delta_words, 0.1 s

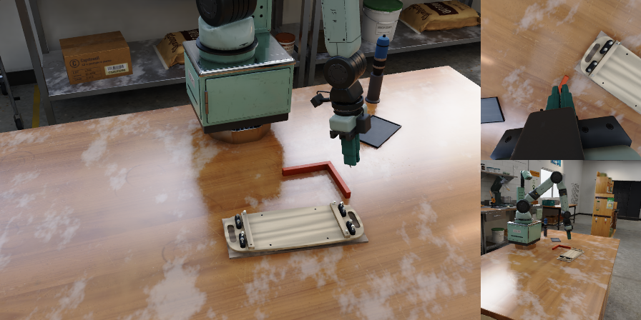R 262 675 926, 17 98 -12, -60 1 -80, 6. Camera 1541, 0 59 81, 100 0 0

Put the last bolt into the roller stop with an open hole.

R left 32 up 3 near 46 tipaway 4 ccw 4 tipleft 6 open 4
